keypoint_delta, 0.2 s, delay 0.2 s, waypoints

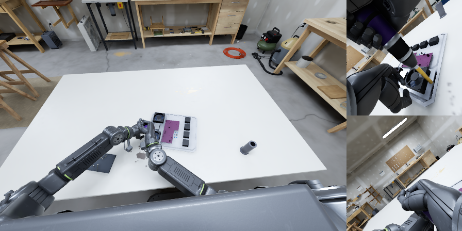R -169 497 317, -86 9 49, 49 -7 87, 0, tips 30 55 85, 17 32 57, 4 30 59, -8 24 58, -18 23 57. L -159 637 323, 13 98 12, -69 18 -70, 3, tips 14 -28 90, 15 -51 92, 6 -36 62, -8 -34 55, -18 -33 50. Base. Head -6 54. Camera 1453, 0 81 59, 100 0 0

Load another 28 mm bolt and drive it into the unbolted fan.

R501504500499497499498497499t499503499i499506489m500508483r499511487l499511481 L500500501502499503496500497t500500500i500500500m500500499r500501499l500500500 B500500500 E499504
